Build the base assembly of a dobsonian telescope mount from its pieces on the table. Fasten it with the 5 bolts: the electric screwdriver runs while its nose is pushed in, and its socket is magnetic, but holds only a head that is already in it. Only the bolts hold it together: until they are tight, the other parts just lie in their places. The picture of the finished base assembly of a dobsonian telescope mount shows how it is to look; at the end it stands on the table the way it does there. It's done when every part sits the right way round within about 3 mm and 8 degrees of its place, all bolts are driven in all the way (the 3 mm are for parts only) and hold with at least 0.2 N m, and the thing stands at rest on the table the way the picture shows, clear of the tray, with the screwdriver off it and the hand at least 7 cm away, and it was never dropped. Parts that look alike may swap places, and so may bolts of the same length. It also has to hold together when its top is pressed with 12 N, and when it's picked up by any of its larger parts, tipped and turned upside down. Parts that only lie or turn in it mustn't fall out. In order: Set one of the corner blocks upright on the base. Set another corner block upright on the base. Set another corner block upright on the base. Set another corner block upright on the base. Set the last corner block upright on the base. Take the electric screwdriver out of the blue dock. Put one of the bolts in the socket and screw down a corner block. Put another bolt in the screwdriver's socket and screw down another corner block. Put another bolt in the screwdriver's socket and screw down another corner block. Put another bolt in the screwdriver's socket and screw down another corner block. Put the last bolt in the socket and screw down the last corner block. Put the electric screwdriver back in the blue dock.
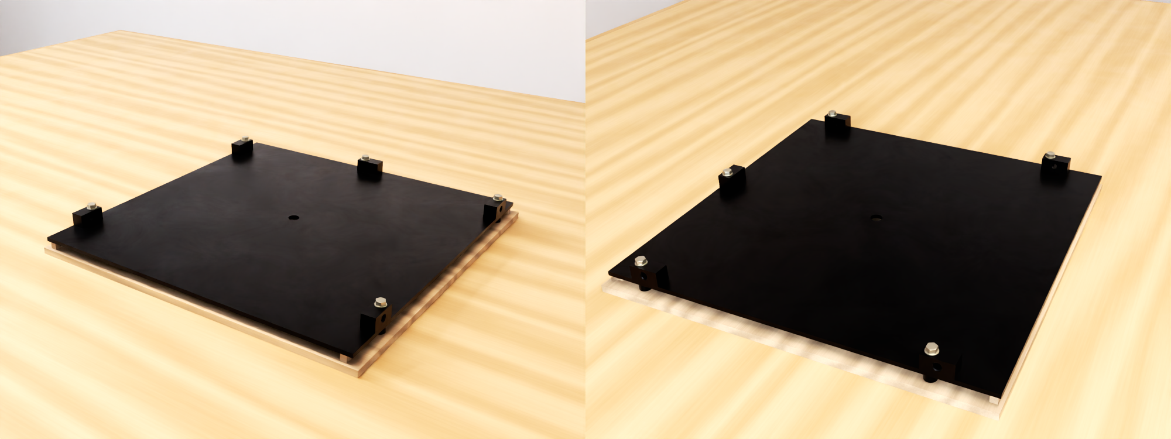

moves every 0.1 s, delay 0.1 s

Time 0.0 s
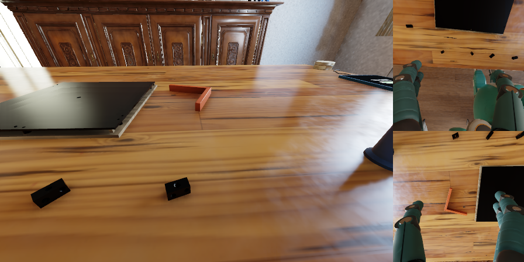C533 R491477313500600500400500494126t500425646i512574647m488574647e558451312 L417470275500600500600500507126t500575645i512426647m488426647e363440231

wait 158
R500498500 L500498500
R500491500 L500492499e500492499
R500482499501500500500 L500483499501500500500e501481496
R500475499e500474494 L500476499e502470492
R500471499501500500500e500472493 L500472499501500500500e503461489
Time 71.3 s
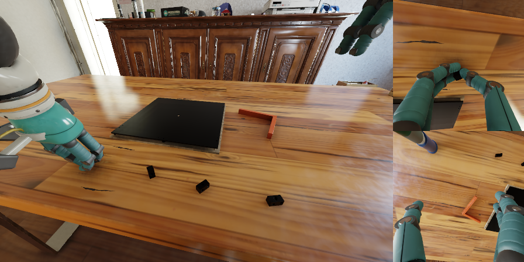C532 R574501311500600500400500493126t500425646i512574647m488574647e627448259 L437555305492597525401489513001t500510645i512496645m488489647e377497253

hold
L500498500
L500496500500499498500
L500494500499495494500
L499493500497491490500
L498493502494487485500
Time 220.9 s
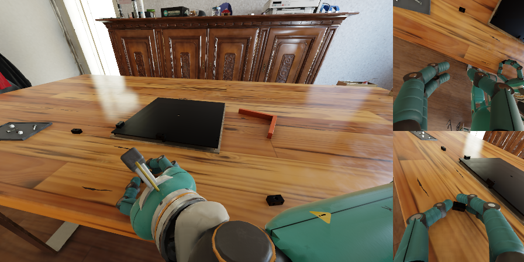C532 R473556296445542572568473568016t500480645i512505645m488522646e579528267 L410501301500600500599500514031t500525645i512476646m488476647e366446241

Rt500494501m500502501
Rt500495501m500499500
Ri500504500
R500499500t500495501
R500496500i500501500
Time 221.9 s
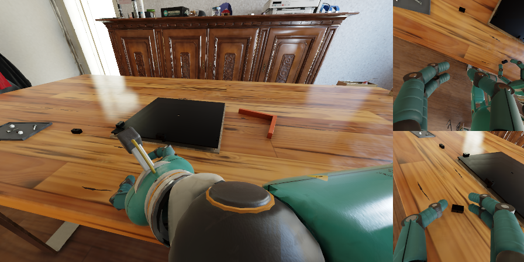C532 R473552296448553568570480569036t500472646i512525647m488526646e577527269 L410501301500600500599500514031t500525645i512476646m488476647e366446241

R499495501472511492500t500499500e472493515
R499497501471512491500t500498501
R498497501471513489500
R498497501472514488500i500501500e461491510
R498498501473515487500
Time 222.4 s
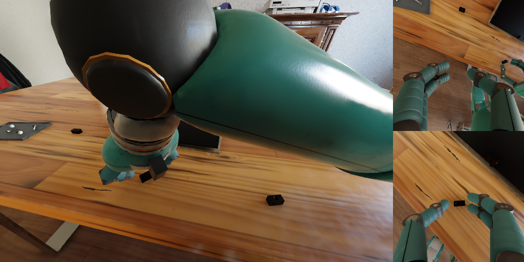C532 R473550296468584543580500560033t500474645i512524646m488524646e561523276 L410501301500600500599500514031t500525645i512476646m488476647e366446241

R499498501477514487500
R499498500481512488500
R499499500486509491500e478489505
R499500501491506494500
R500500501496503496500e494493505
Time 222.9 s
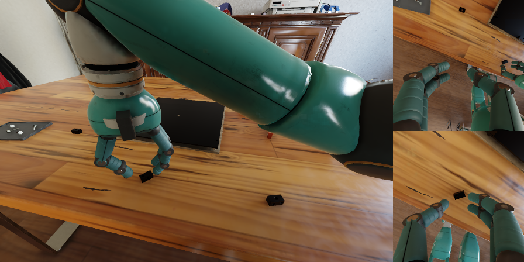C532 R473550295497600504594502535033t500474646i512525647m488524646e543518279 L410501301500600500599500514031t500525645i512476646m488476647e366446241

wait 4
R500500500
hold
hold
hold
Rm500501500
Rt500493502i500507502m500508502
Rt500479504i500523504m500523504
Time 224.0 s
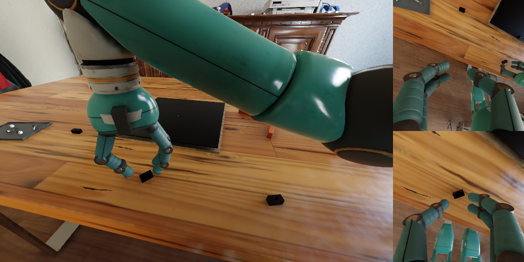C532 R473549296500600501594499533033t500474646i512525647m488524646e542516281 L410501301500600500599500514031t500525645i512476646m488476647e366446241

Rt500464503i500534503m500534503
Rt500462499i500540498m500540498
Rt500472496i500529496
Rt500485496m500516496
Rt500493497
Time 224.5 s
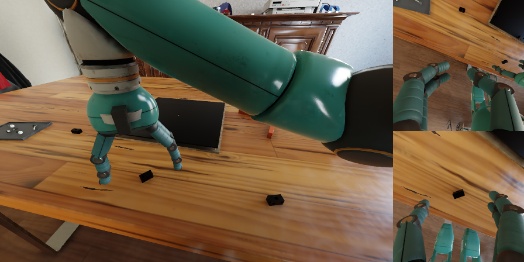C532 R473549296500600501594499533119t500432648i512568649m488568649e542516281 L410501301500600500599500514031t500525645i512476646m488476647e366446241

hold
hold
Rt500499500
hold
hold
hold
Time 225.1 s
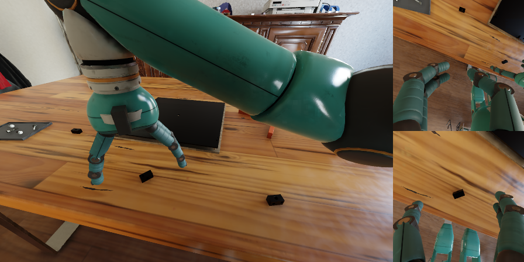C532 R473549296500600501594499533126t500425645i512574647m488574647e542516281 L410501301500600500599500514031t500525645i512476646m488476647e366446241

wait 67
Rt500508500i500493500m500492500
Rt500508502i500498501m500498501
Rt500510503i500493502m500492502
Rt500519504i500485503m500485503
Rt500526503i500478503m500478503
Rt500522501i500482502m500482502
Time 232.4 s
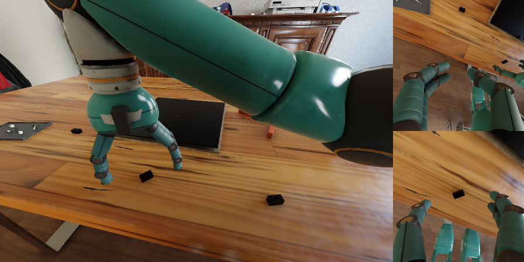C532 R473550296500600501594499533100t500443650i512561650m488560649e542516281 L410501301500600500599500514031t500525645i512476646m488476647e366446241

Rt500515499i500487500m500487500
Rt500508498i500492499m500492499
Rt500502497i500496498m500497498
R500501500t500509495i500490497m500490497
Rt500484497i500509497m500509497
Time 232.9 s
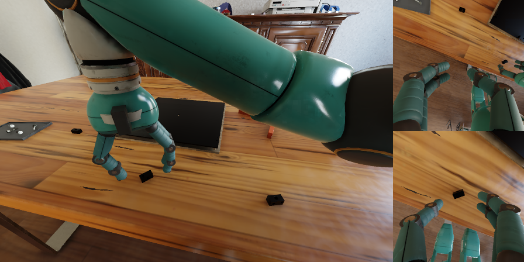C532 R473549296500600501594499533064t500462648i512543650m488543649e542516281 L410501301500600500599500514031t500525645i512476646m488476647e366446241

hold
Rm500512499
hold
hold
hold
hold
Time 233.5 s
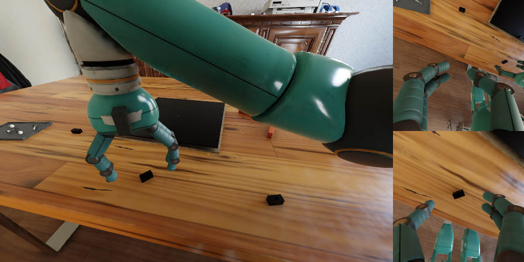C532 R473550296500600501594499533088t500447645i512552647m488552647e542516281 L410501301500600500599500514031t500525645i512476646m488476647e366446241

hold
R500501501t500507500i500493500m500493500
Ri500489496m500489496
R501502500t500512494i500488493m500488493
R501502500t500509493i500487486m500487485
Rt500506493i500488487m500488487
R500502501500501500500t500507492i500490491m500489492
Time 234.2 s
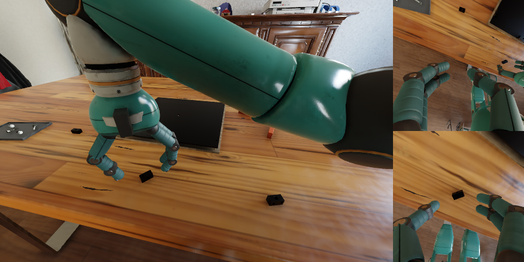C532 R473550296500600501594500533061t500459641i512537639m488537639e542516280 L410501301500600500599500514031t500525645i512476646m488476647e366446241

R500504501t500510490i500491496m500491497
R500508500t500509492i500496499m500495499
R500511500t500506496i500496500m500497500
R500514500t500504499
R500514500t500504500m500499500
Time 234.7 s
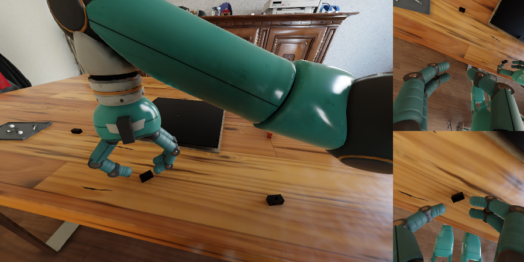C532 R473554296500600500595499532037t500471629i512525630m488525630e542517279 L410501301500600500599500514031t500525645i512476646m488476647e366446241

R501513500t500496503i500498499m500497499
R500510500t500502500i500499500m500499500
R500506500i500500501
R500503500t500504499i500501501
hold
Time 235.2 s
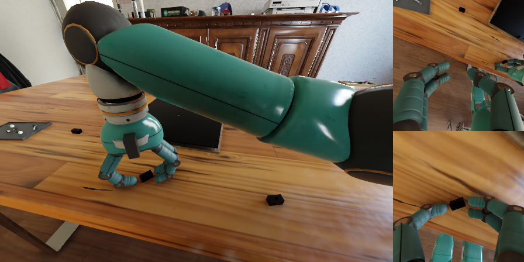C532 R473560296500600500595499532032t500473630i512523630m488523630e543519278 L410501301500600500599500514031t500525645i512476646m488476647e366446241

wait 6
Rt500502500i500497500m500497500
Rt500510500i500489500m500489500
Rt500501499i500499499m500499499
Rt500503499i500498499m500498499
Ri500499499m500500499
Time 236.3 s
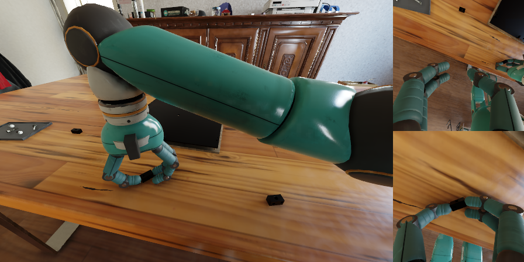C532 R473560296500600501595500532020t500480630i512518631m488517631e543520278 L410501301500600500599500514031t500525645i512476646m488476647e366446241

Rt500503499
Ri500498499m500498499
Rt500502499i500497499
Rm500498500
hold
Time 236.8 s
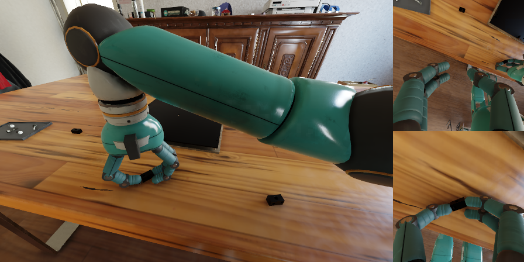C532 R473560296500600501595500532019t500481629i512518630m488517629e544520278 L410501301500600500599500514031t500525645i512476646m488476647e366446241

hold
Rt500502499m500499500
hold
Ri500497499
Rm500499500
Rt500502500
Ri500496499
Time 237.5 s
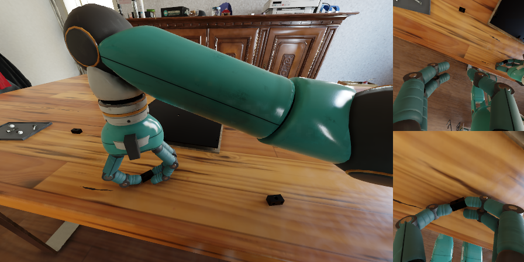C532 R473560296500600501595500532018t500482629i512518630m488515629e543520278 L410501301500600500599500514031t500525645i512476646m488476647e366446241

hold
Rt500503499
hold
hold
hold
hold
hold
hold
hold
hold
hold
hold
hold
hold
hold
hold
hold
hold
hold
hold
hold
hold
hold
hold
hold
hold
hold
hold
hold
hold
hold
hold
hold
hold
hold
hold
hold
hold
hold
hold
hold
hold
hold
hold
hold
hold
hold
hold
hold
Ri500495498
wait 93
R500499500
R500496499
R500491499
R500483500
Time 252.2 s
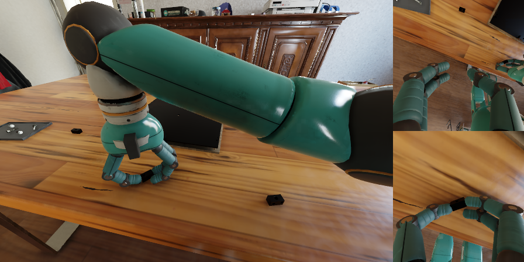C532 R473559296500600501595500532017t500482629i512518630m488514629e543520278 L410501301500600500599500514031t500525645i512476646m488476647e366446241

R500476501
R499471500e497484512
R499471500e500478518
R500476500e502477517
R500484500e503483513
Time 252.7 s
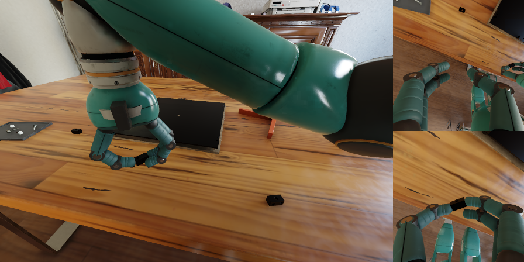C532 R473548296500600501595500532017t500482629i512518630m488514629e542513283 L410501301500600500599500514031t500525645i512476646m488476647e366446241

R500492500
R500499500499500500500
hold
R500500500
hold
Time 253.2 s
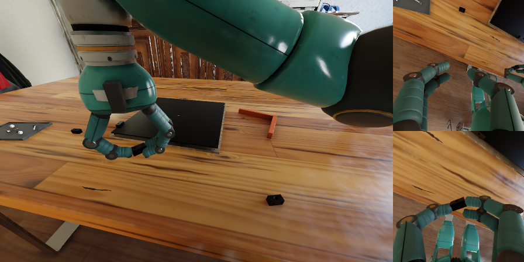C532 R473542296500600500595500532017t500482629i512518630m488514629e543508286 L410501301500600500599500514031t500525645i512476646m488476647e366446241

Rt500502499
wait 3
B503504500
B508510500
B514516500
B519522500
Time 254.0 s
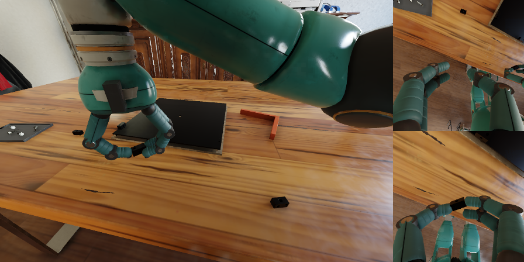C533 R472545297500600500595500532017t500482629i512517630m488514629e542511287 L409503303500600500599500514031t500525645i512476646m488476647e365449242

B522527499
B525530499
B527533500
B528534500
B528534500
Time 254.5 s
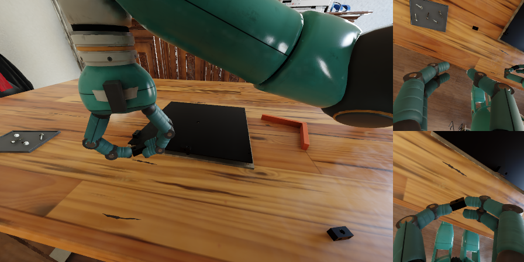C532 R472545299500600500595500532017t500482629i512517630m488514629e544511288 L409503304500600500599500514031t500525645i512476646m488476647e367449243

B527532500
B525530499
B521526499
B517520500
B512515500
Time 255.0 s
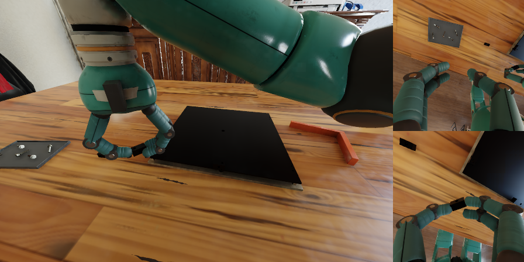C532 R474541298500600500594500533017t500482629i512517630m488514629e545507288 L411500302500600500599500515031t500525645i512476646m488476647e369445241

B507509500
hold
hold
hold
hold
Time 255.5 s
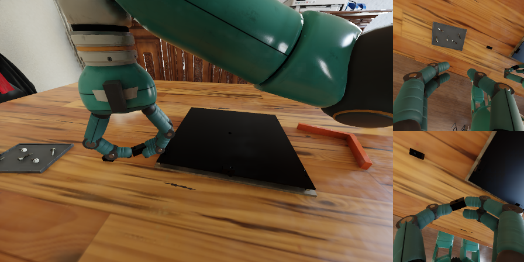C533 R479544300500600500595500531017t500482629i512517630m488514629e548510290 L416502306500600500599500513031t500525645i512476646m488476647e371448246

hold
hold
hold
hold
hold
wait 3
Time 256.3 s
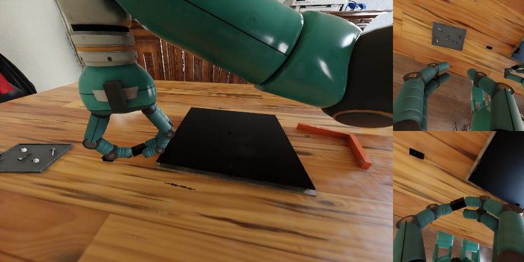C533 R478544300500600500595500531017t500482629i512517630m488514629e548510290 L416502306500600500599500513031t500525645i512476646m488476647e371448246

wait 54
R501500500
R505499503500499500500e507494505
R511497507500498500500e515487511
R521495513500496500500e525481515
R530494518500494500500e535476517
R537492523500492500500e542468518
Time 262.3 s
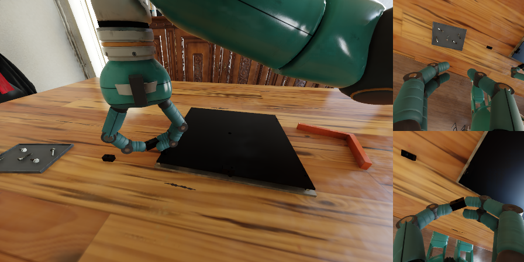C533 R485542304500600500594500535017t500482629i512517630m488514629e554505294 L416503306500600500599500513031t500525645i512476646m488476647e371448246

R541492525499491500500e544470513
R544492527499491500500
R544494527500491500500
R544496526500491500500
R544498526500491500500
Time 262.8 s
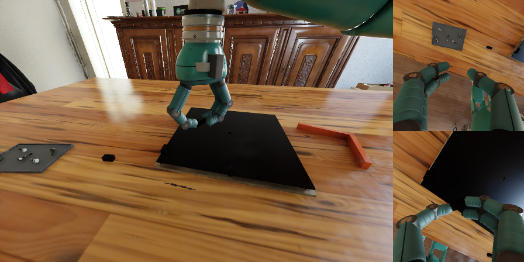C533 R509538318500600500586500551017t500482629i512517630m488514629e577493298 L416503306500600500599500513031t500525645i512476646m488476647e371448246

R543500526500491500500
R543502526500491499500e530489493
R544504526500491499500
R544504527500491500500
R544507527500490500500
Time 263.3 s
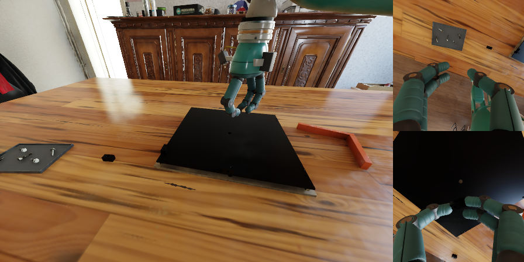C533 R533539332500600500576500565017t500482629i512517630m488514629e595488294 L416502306500600500599500513031t500525645i512476646m488476647e371448246

R544509527500490500500
R544510527500491500500
R543511527501491500500
R542514526501491500500
R540515524500491499500
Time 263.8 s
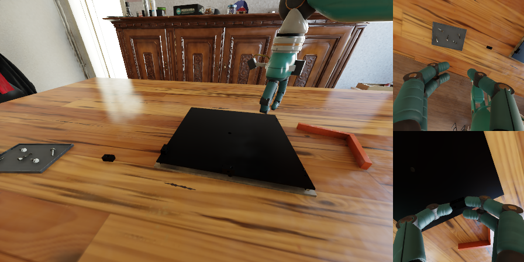C533 R557545346500600500563500577017t500482629i512517630m488514629e605486289 L416502306500600500599500513031t500525645i512476646m488476647e371448246

R534514520500493499500
R525512515501495500500
R516509509501497500500
R508506505501498500500
hold
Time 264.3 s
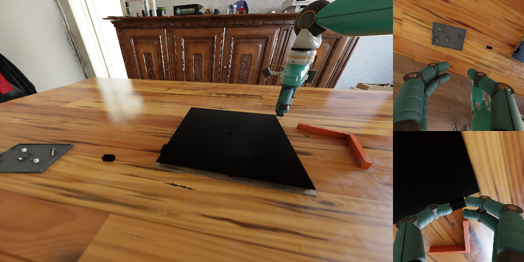C533 R571551354500600500556500583017t500482629i512517630m488514629e606487289 L416502306500600500599500513031t500525645i512476646m488476647e371448246

hold
hold
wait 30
R500501500
R500504500
R500508500
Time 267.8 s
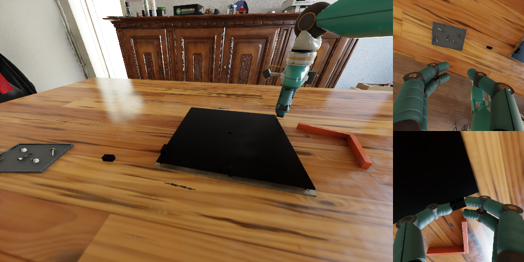C533 R572552355500600500555500584017t500482629i512517630m488514629e606487288 L416502306500600500599500513031t500525645i512476646m488476647e371448246

R500511499
R500511499
R500509500
R500506500
R500503500
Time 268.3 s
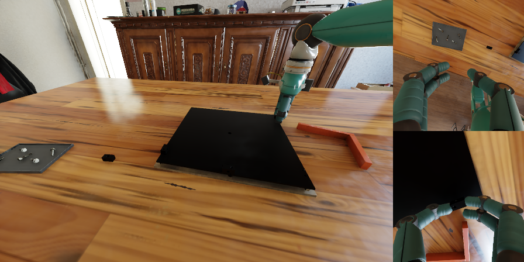C533 R572557355500600500555500584017t500482629i512517630m488514629e605490288 L416502306500600500599500513031t500525645i512476646m488476647e371448246

R500502500
R500501500
Rm500499500
hold
hold
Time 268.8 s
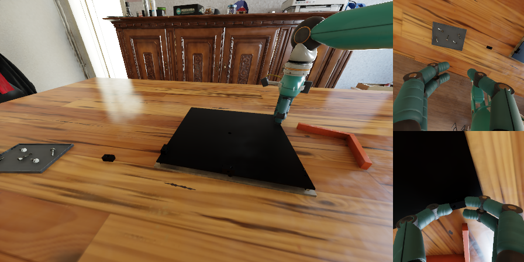C533 R572558355500600500555500584016t500482629i512517630m488514629e605490288 L416503306500600500599500513031t500525645i512476646m488476647e371448246

Rt500503500
hold
hold
Ri500495498
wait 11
Rt500502499i500497498
Rt500501500i500499500
Rt500499500i500501500m500501500
Rt500497500i500502500m500503500
Rt500496500i500504500m500504500
Rt500492501i500507500m500509500
Rt500492501m500508501
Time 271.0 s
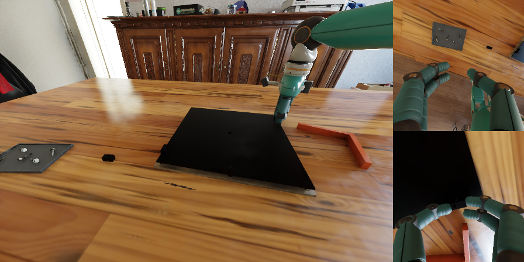C533 R572558355500600500555500584020t500480629i512519630m488516629e605490288 L416502306500600500599500513031t500525645i512476646m488476647e371448246

Rt500493501i500504500
Rt500495501i500501500
Rt500497500
hold
Rt500499500
